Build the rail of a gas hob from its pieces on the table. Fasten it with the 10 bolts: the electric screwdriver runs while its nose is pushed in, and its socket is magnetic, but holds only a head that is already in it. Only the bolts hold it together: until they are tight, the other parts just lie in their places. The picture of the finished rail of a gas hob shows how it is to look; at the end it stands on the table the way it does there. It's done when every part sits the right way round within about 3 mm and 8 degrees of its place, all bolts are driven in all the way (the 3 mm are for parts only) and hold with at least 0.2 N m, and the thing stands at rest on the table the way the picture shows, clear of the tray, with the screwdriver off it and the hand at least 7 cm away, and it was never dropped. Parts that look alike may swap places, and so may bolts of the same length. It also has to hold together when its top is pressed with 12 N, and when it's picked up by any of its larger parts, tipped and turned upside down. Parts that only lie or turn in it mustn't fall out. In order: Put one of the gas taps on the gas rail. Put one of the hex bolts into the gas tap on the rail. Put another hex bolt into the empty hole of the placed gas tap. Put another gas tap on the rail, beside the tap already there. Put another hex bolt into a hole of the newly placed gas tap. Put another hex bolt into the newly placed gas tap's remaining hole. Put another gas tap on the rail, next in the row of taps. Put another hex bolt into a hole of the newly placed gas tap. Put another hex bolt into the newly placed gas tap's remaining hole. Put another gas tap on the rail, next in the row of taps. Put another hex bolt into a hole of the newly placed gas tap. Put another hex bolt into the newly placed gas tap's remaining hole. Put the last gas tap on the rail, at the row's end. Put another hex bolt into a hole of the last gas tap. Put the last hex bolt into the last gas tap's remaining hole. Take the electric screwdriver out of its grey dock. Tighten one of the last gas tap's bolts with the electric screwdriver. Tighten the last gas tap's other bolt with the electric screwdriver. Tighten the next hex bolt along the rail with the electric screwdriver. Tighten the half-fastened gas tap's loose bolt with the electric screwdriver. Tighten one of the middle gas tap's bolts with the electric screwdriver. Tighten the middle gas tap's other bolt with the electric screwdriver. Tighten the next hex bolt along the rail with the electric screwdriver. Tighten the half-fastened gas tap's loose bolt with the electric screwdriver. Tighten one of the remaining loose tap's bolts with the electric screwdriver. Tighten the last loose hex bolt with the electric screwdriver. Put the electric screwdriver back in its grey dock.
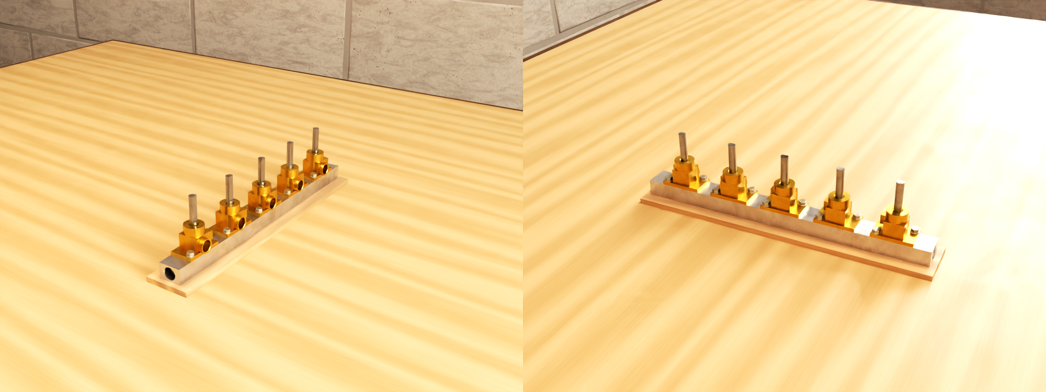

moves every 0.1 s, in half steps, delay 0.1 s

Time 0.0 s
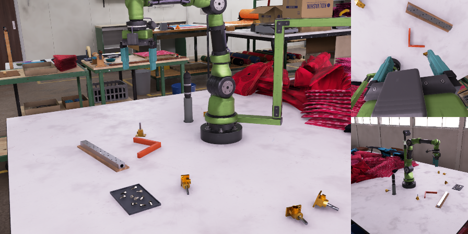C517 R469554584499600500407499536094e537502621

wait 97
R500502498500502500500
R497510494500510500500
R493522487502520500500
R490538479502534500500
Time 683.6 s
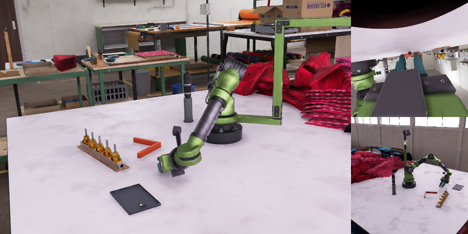C517 R487630548463546581409500459024e545556551

hold
hold
hold
hold
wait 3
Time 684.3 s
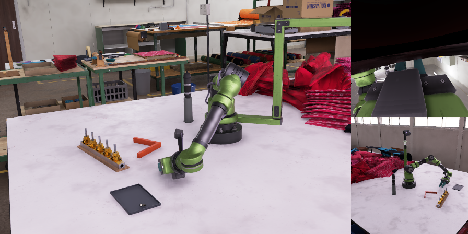C517 R488630548463543582409500459024e545558550

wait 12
R498502500500502500500
R496502500500504500500
R496504498502506500500
R496504498502506500500
hold
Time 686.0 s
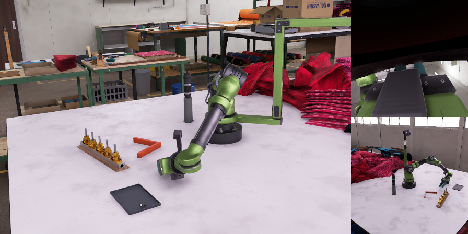C517 R487630547465542584408501462024e544560549

hold
R500500500500500500476
hold
hold
hold
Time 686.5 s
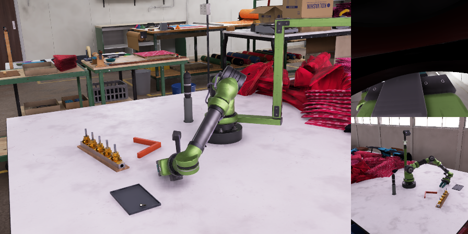C517 R487630547466542584407501462017e543560549

hold
hold
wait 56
R500490500
R500476500
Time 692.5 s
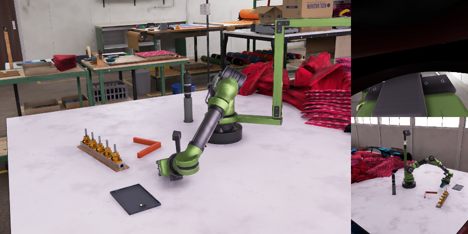C517 R487630547466542584407501462008e543560549

R494460501498502496500
R484448500495502491500
R467452505492506483500
R453462510490508477500
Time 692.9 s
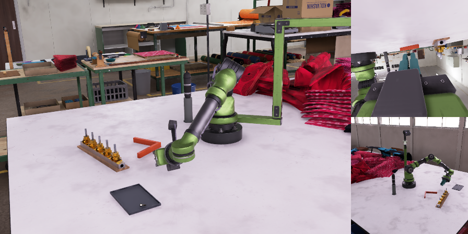C517 R483620548471547583407505464008e540552552

R447470513489508473500
R445472513487506473500e448478517
R446474515484504474500
R446474517484504476500
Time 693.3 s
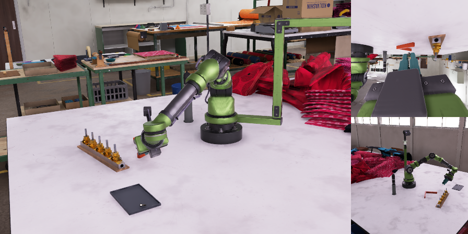C517 R472614551485559579408521468008e529547556

R448476519482504476500
R448476521482504476500
R446478521480504478500
R446482523480502480500
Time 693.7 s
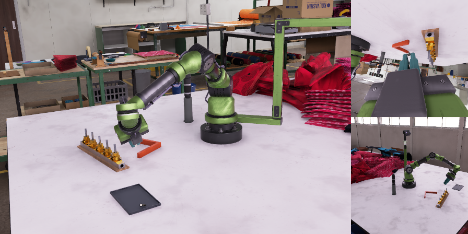C517 R460609555499570571411532467008e517542562

R447484527480502482500
R447488531478500482500
R449490533477500484500
R451490533477500484500
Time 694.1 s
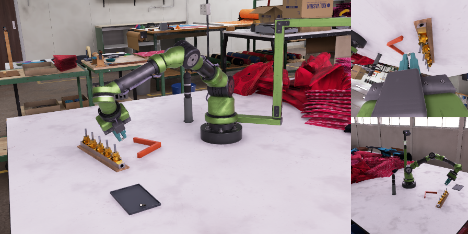C517 R449606562510580559416538462008e506540569

R451492533477500486500
R451494533475500488500
R448496537475498490500
R448498539475498492500
